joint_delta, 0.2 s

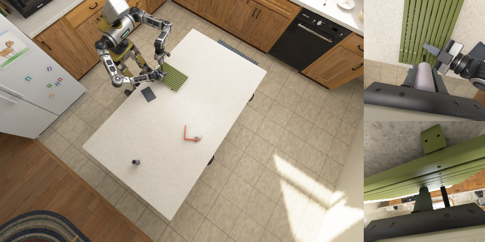R joints 74 34 -101 92 112 -20 136, 484 21 50, 20 80 -57, -97 24 0, 0. L joints 83 15 -71 90 83 -107 69, 443 24 188, 0 0 -100, -6 -100 0, 34. Torso joints 349. Base. Camera 1066 -690 1364, -13 27 -95, 85 53 4

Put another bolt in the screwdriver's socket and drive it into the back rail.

R502500498500500497503501 L510501494499510504501490 T499 B500500500
